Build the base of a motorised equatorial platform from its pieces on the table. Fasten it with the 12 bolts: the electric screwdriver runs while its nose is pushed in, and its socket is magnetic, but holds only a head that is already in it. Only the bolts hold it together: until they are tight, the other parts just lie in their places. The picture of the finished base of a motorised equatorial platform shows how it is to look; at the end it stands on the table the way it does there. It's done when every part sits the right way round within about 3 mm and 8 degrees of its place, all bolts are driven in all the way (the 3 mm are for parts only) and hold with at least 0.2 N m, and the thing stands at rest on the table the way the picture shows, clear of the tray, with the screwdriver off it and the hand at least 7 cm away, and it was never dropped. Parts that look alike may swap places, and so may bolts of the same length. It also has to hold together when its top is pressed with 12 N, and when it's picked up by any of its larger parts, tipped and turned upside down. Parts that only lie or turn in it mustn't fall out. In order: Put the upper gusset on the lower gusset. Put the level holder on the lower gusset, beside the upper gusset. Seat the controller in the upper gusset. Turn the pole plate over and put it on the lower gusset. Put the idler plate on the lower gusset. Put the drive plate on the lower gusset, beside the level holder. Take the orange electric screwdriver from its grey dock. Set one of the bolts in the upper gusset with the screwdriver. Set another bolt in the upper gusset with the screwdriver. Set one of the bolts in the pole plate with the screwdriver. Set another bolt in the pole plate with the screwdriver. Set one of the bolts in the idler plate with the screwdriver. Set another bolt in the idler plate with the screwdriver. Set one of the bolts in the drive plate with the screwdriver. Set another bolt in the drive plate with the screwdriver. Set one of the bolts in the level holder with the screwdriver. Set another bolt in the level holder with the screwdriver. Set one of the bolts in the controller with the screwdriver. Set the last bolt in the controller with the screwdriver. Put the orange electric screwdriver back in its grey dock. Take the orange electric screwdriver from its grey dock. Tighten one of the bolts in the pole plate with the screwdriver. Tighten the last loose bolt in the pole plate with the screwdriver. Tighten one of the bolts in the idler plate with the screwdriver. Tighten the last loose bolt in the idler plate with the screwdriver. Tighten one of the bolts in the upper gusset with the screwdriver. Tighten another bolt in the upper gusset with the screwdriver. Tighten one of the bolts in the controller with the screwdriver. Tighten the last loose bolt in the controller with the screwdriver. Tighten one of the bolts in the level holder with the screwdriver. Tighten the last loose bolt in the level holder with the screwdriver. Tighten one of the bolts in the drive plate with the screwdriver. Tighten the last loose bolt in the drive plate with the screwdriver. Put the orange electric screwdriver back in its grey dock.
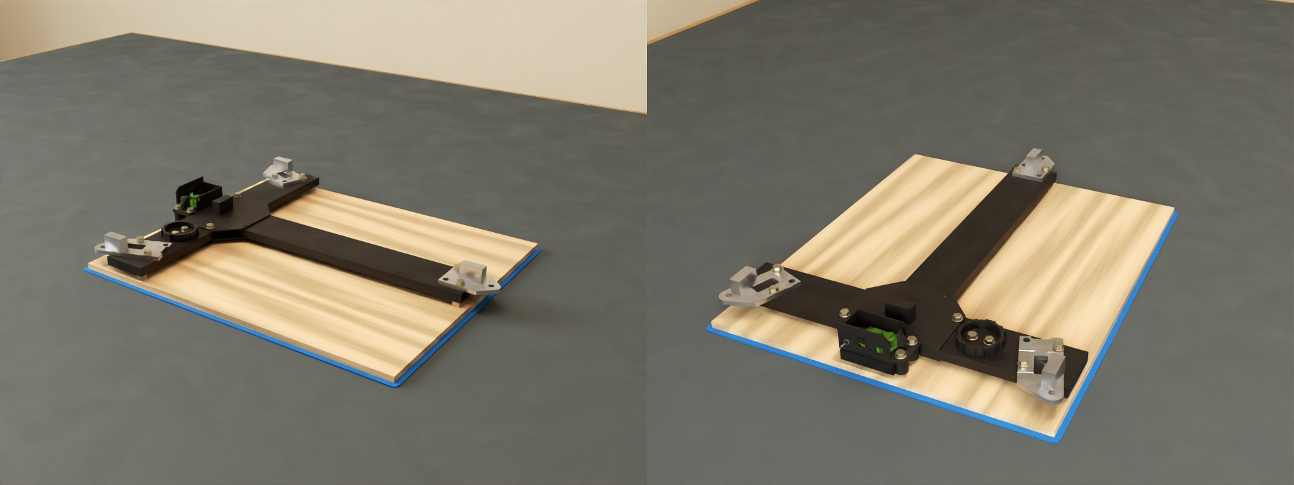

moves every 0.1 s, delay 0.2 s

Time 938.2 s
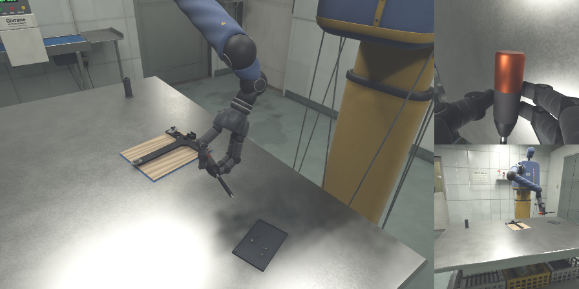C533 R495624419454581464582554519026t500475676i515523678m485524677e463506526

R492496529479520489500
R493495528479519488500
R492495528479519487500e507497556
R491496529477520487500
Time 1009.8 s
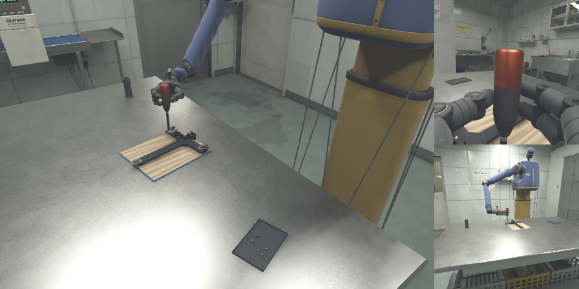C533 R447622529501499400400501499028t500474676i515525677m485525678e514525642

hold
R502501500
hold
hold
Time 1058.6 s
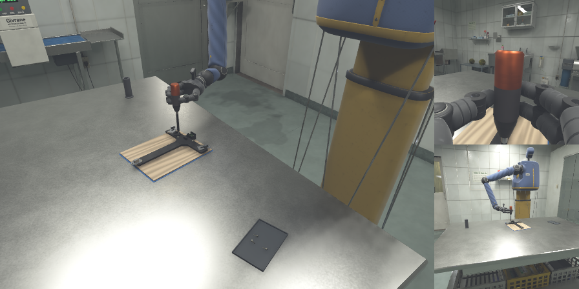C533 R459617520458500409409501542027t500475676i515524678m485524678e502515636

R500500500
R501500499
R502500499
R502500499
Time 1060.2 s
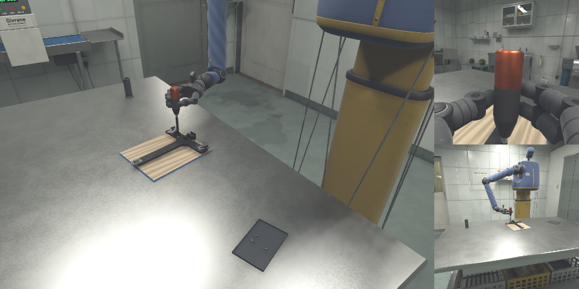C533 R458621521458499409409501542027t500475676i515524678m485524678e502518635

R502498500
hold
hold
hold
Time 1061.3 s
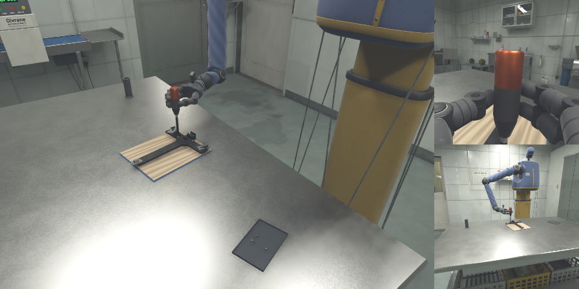C533 R458621521458499409409501542027t500475676i515524678m485524678e502518635

R501501500
hold
R502501500
hold
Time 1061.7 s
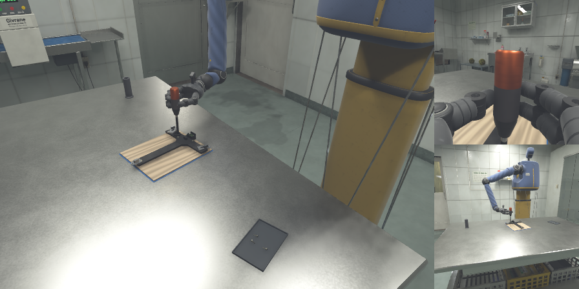C533 R458622521458499409409501542027t500474676i515524678m485524678e502519634

R502501500
hold
hold
R502501500
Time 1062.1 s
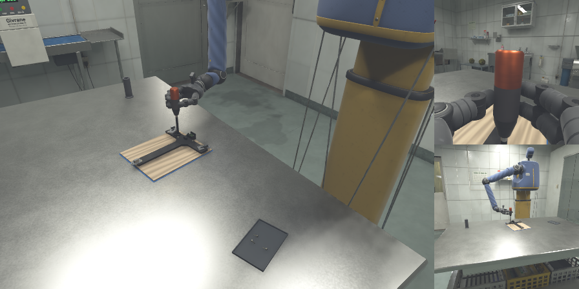C533 R458622521458499409409501542027t500474676i515524678m485524678e502519634

hold
hold
hold
hold
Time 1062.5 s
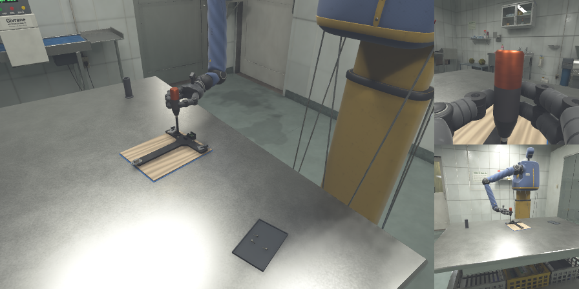C533 R458622521458499409409501542027t500474676i515524678m485524678e502519634

hold
Re537514528
hold
R502498503
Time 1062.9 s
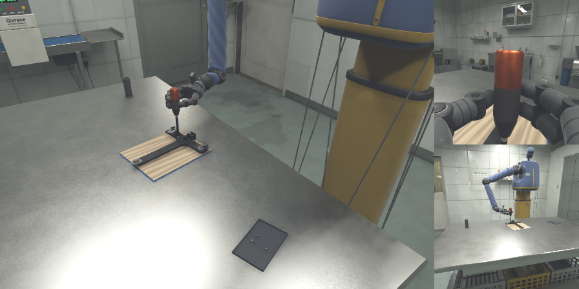C533 R458622521458499409409501542027t500474676i515524678m485524678e502519634

R501495504
R501491501
R502487497i500484495
R501486495
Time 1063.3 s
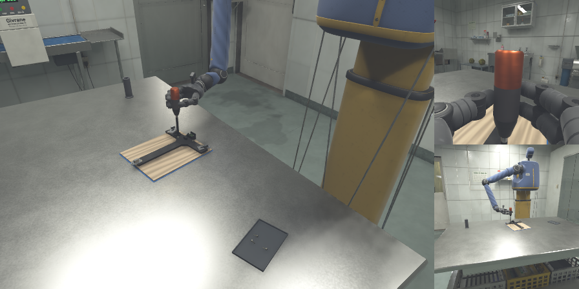C533 R458622521458499409409501542027t500474676i515524677m485524678e511521642

R502490497
R503493498
R502496499
hold
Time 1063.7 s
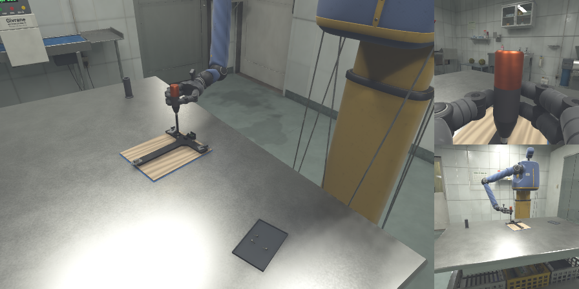C533 R458618520458500409409501542027t500474676i515524677m485524678e511518643

hold
hold
hold
hold
hold
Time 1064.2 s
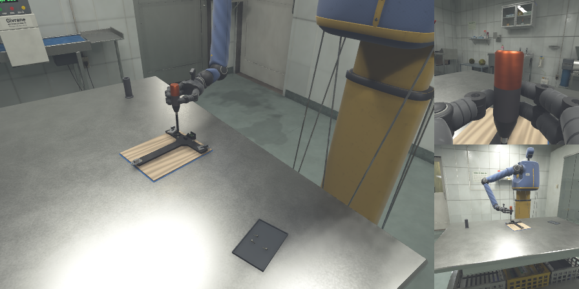C533 R458618520458500409409501542027t500474676i515524677m485524678e511518643

hold
hold
hold
hold
hold
hold
hold
hold
hold
hold
hold
hold
hold
hold
hold
hold
hold
hold
hold
hold
hold
hold
hold
hold
hold
Rm500484494
hold
hold
hold
hold
hold
hold
hold
hold
hold
hold
hold
hold
hold
hold
hold
hold
hold
hold
hold
hold
hold
hold
hold
hold
hold
hold
hold
hold
hold
hold
hold
hold
hold
hold
hold
hold
hold
hold
hold
hold
hold
hold
hold
hold
hold
hold
hold
hold
hold
hold
hold
hold
hold
hold
hold
hold
hold
hold
hold
Ri500485495
hold
hold
hold
hold
hold
hold
hold
hold
hold
hold
hold
hold
hold
hold
hold
hold
hold
hold
hold
hold
hold
hold
hold
hold
hold
hold
hold
hold
hold
hold
hold
hold
hold
hold
hold
Rt500521492
hold
hold
hold
hold
hold
hold
hold
hold
hold
hold
hold
hold
hold
hold
hold
hold
hold
hold
hold
hold
hold
hold
hold
hold
hold
hold
hold
hold
hold
hold
hold
hold
hold
hold
hold
hold
hold
hold
hold
hold
hold
hold
hold
hold
hold
hold
hold
hold
hold
hold
hold
hold
hold
hold
hold
hold
hold
hold
hold
hold
hold
hold
hold
hold
hold
hold
hold
hold
hold
hold
hold
hold
hold
hold
hold
hold
hold
hold
hold
hold
hold
hold
hold
hold
hold
hold
hold
hold
Rm500485495
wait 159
Ri500485496
hold
hold
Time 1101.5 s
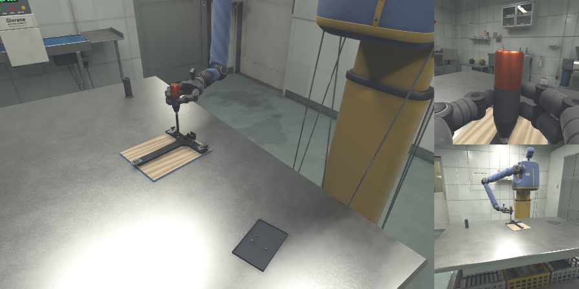C533 R458618520458500409409501542027t500474676i515524678m485524678e511518643

Ri500485495
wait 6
R502496500
R502494499
R503492496501500500500
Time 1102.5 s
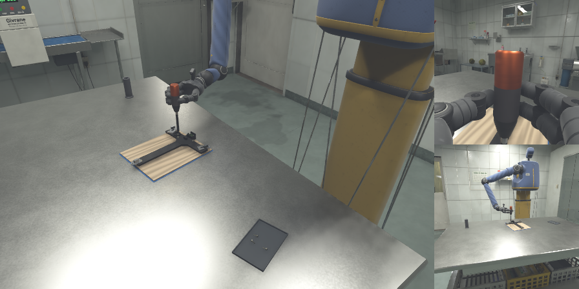C533 R458618520458500409409501542027t500474676i515524678m485524678e511518643

R506490491502499501500
R511490484503499502500
R516492477504500503500
R521494470505500504500
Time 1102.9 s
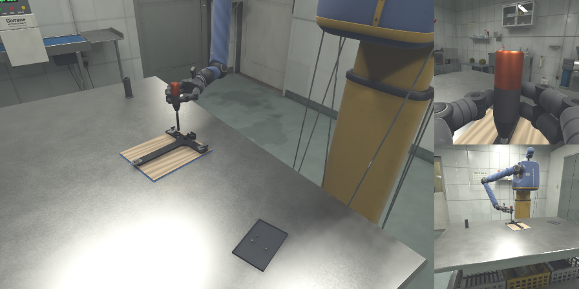C533 R460615517458501409409500542027t500474676i515524678m485524678e510515644

R524497463506499505500
R526499459507498505500e494508490
R527499459508499505500
R527499460508499506500
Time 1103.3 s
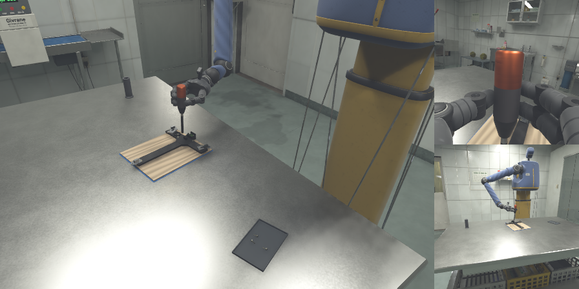C533 R469614503459506409409491541027t500474676i515524678m485524678e509518641

R526501461508499505500
R525501460507498505500
R525501461507498505500e494517483
R526501460507498505500
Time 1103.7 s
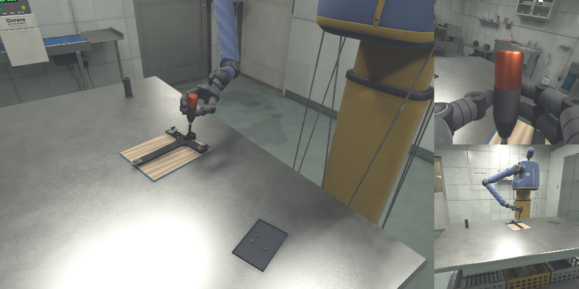C533 R480615485459513410410479538027t500474676i515524678m485524678e508525636

R527501459508498505500
R527501459508498505500e495522479
R526501458507498505500
R525502458507498505500
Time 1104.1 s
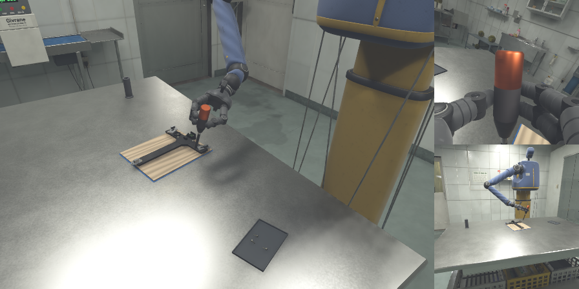C533 R489616469459519411411469534027t500474676i515524678m485524678e506532629

R526502459507498505500e497523472
R527503459508498505500
R527504459508497505500
R528505459507497505500e500526468
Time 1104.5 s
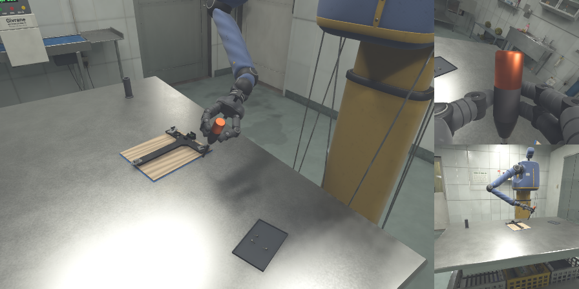C533 R501618449460526412414457527027t500474676i515524678m485524678e505547614

R527504460507498505500
R528504458507497504500e501525463
R529503459507497504500
R528503459508497505500e502522460
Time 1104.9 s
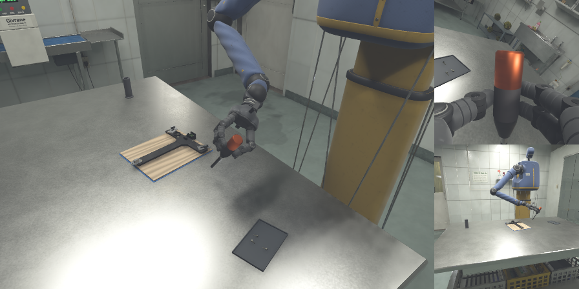C533 R511621433461532414416449519027t500474676i515524678m485524678e506557602

R527504459508497505500
R526505459507497505500e504520458
R526506458507497505500
R527506458507496504500e506518455
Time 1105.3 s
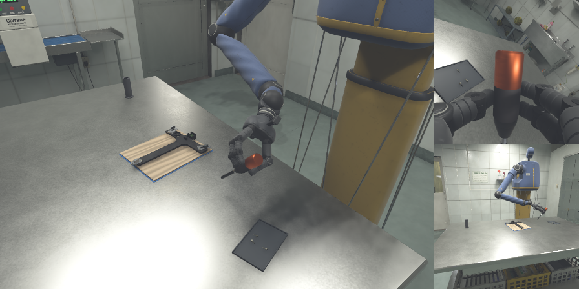C533 R522624415462538416419442510027t500474676i515524678m485524678e507568584

R527506459507496504500
R527506459507496504500e507513454
R527506458507496504500
R527506458507496504500e509510452
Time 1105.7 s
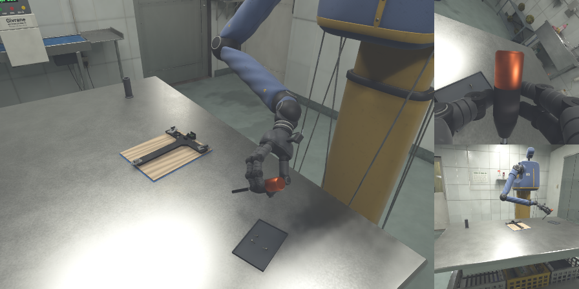C533 R533628396464544418423436499027t500474676i515524678m485524678e511577564

R527506460507496504500
R525506461507496504500e510506455
R524507463507496504500
R521508469506497504500e510503464
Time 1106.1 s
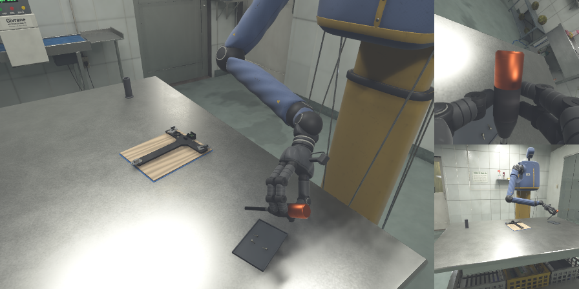C533 R546632375466551421428431487027t500474676i515524678m485524678e517583538

R517509476505497503500
R511509483
R508509490502499501500
R505508496
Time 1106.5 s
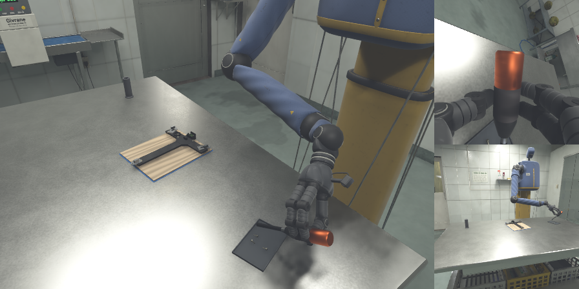C533 R553636364466555424433429479027t500474676i515524678m485524678e521585526

R502505499e500500499
R501502500
R501500500
hold
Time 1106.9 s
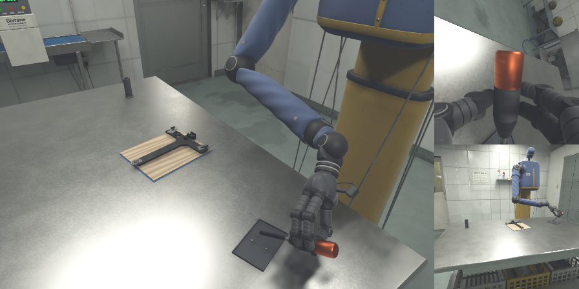C533 R555641361466556424433429477027t500474676i515524678m485524678e523586523

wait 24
Ri500484495
hold
hold
hold
R502501501500499500500
R502504503500498501500
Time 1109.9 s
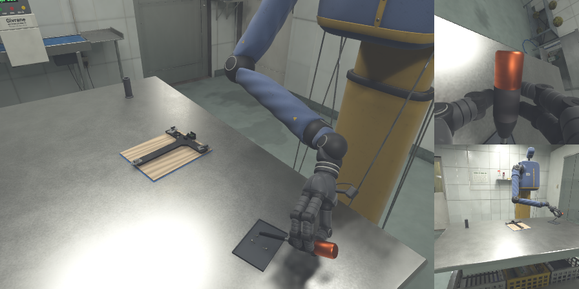C533 R555641361466556424433429477027t500474676i515524678m485524678e523586523

R501507505
R501507504
R502506502
R502504501
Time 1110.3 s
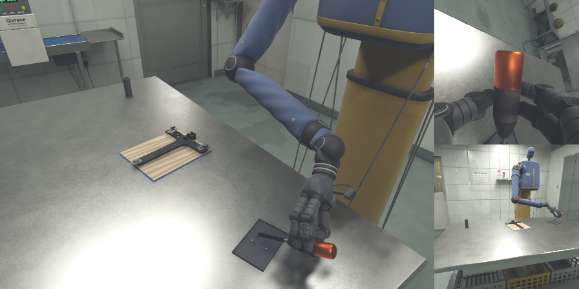C533 R555644362467556424434429476027t500474676i515524678m485524678e523586525

R502502501
R500500501
R499499502
R499499502e495497502
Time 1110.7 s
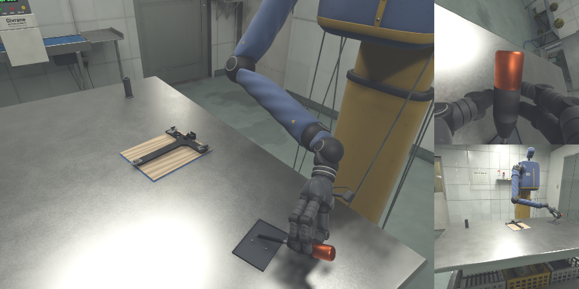C533 R555646363467556424434429476027t500474676i515524678m485524678e524586525

R500499502
R499498502
R499498503
R498499503
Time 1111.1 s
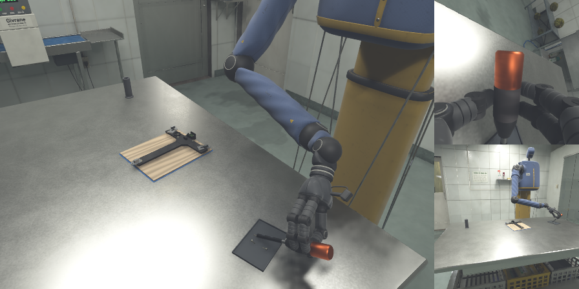C533 R554646363467556424434429476027t500474676i515524678m485524678e523586526

R498500503
R497501503
R498500504
R498499504500499500500
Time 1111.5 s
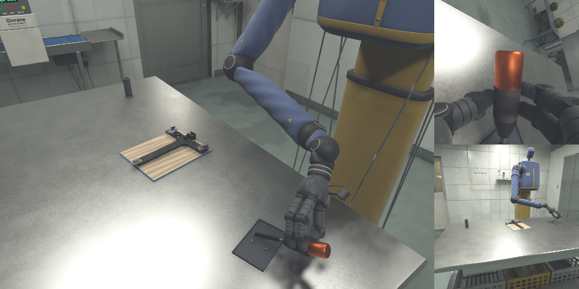C533 R552646365467556424434429476027t500474676i515524678m485524678e522585528

R502499506500496500500
R506499510500491500500
R510498518500485500500e475486525
R513498525500479500500
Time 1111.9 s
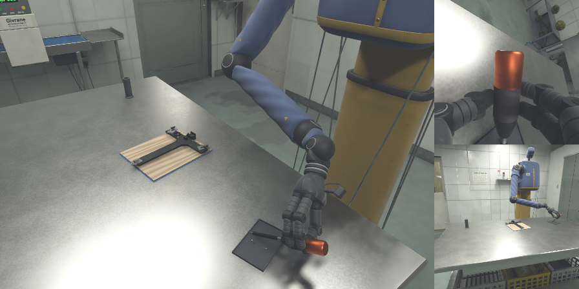C533 R553647367471556422435429473027t500474676i515524678m485524678e521585530

R512499528500475500500e462472532
R510499529500475499500
R505498531500473499500e458462523
R503499534500470500500
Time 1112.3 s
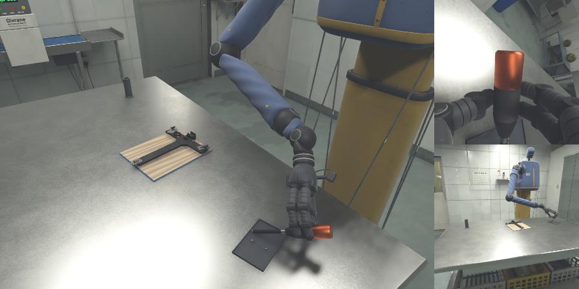C533 R558646377495556417447428455027t500474676i515524678m485524678e509577542

R499499534501469500500
R496499531501471499500e463458504
R493498527501474499500
R491498524501475499500
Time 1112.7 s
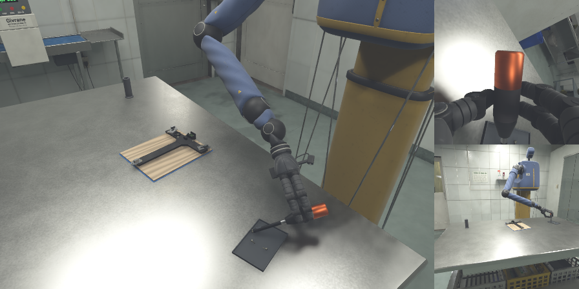C533 R559647393533555424473428436027t500474676i515524678m485524678e489558551

R490498520501477499500
R488497514501481500500e480472483
R488498509501485500500
R489498504501489500500
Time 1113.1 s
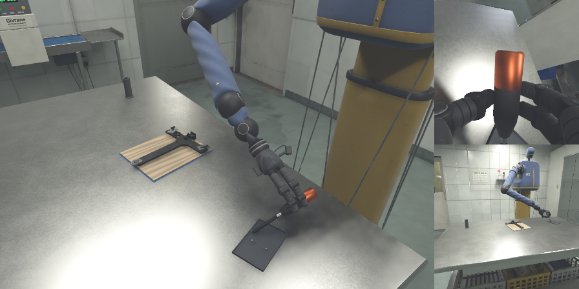C533 R556647402554555436492428431027t500474676i515524678m485524678e482548550

R489499502501490500500
R488497499501490500500
R487497498500491500500
R487498497500492501500
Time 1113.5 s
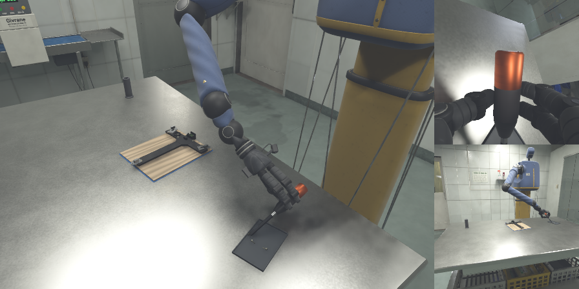C533 R550646404565555448505428430027t500474676i515524678m485524678e476539541

R488499496501494501500
R491498493501496500500
R494498491
R494498490
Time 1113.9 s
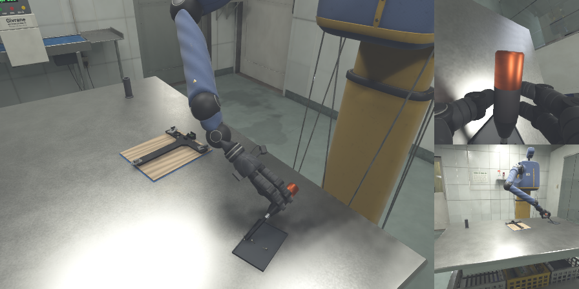C533 R545646403569556454511429431027t500474676i515524678m485524678e474536536

R494499490
R496499491500501501500
R497499491500502501500e501500495
R499499491500503500500
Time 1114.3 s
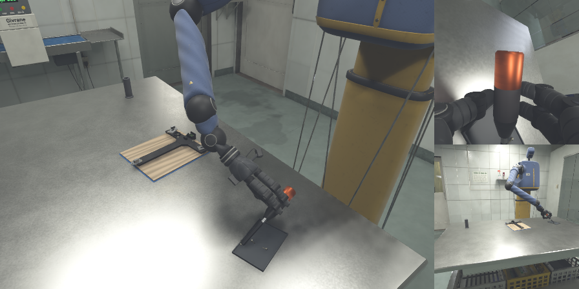C533 R543646399569556454512429431027t500474676i515524678m485524678e474536531

R501499492500504500500
R502499495500504500500
R501498497i500484494
hold
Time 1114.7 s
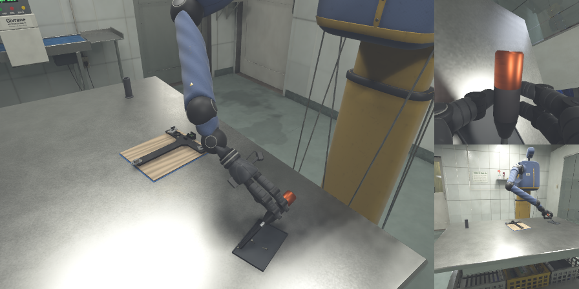C533 R542647395567556451509429430027t500474676i515524678m485524677e475537530

hold
hold
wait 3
R501498498500501500500
hold
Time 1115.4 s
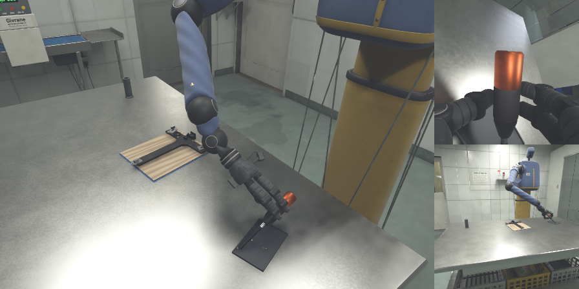C533 R542647395567556450508429430027t500474676i515524678m485524677e475537531

R500499498
hold
R500498499
R500498499
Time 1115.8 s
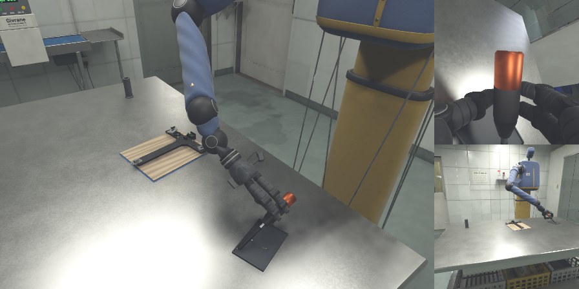C533 R541647394566556450507429430027t500474676i515524678m485524677e476538531

R500498498m500486496
R500499498
hold
hold
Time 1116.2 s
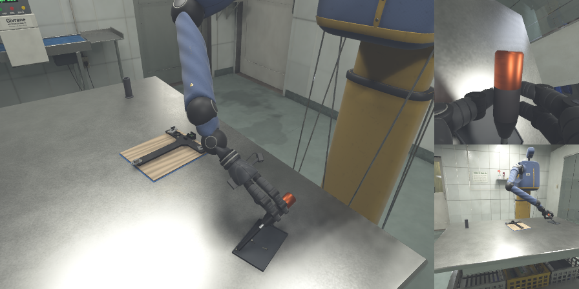C533 R541647393566556450507429430027t500474676i515524678m485524678e476538530

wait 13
R501497500
R501495500
R503492501
R504489503
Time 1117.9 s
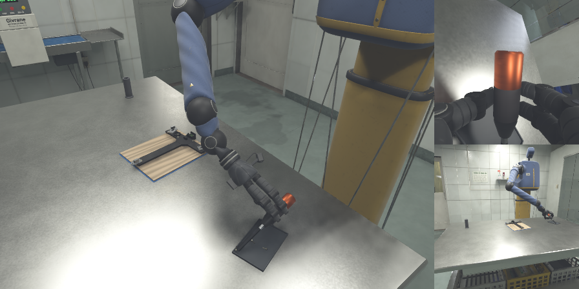C533 R541647393566556450507429430027t500474676i515524678m485524678e476538530

R505489503
R504492503e497495502
R504495501
hold
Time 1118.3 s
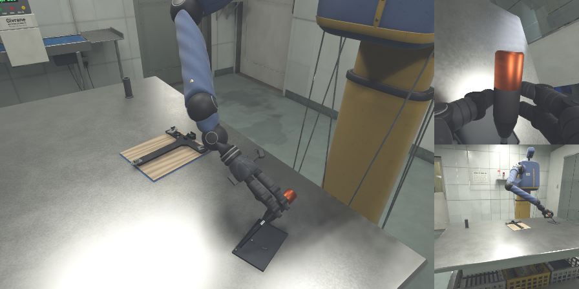C533 R542643394566556450507429430027t500474676i515524678m485524678e475536532

hold
hold
hold
hold
